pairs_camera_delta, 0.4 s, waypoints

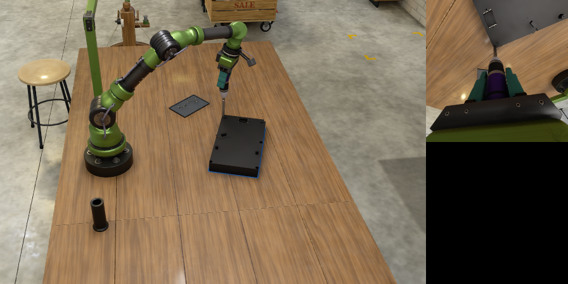R 39 -229 1858, -21 73 65, -37 55 -75, 39. Camera 1902, 3 -79 -61

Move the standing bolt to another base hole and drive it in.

position x=+4 y=+0 z=-2 rotation rx=-0.1 ry=+0.0 rz=+0.0 grip=-38
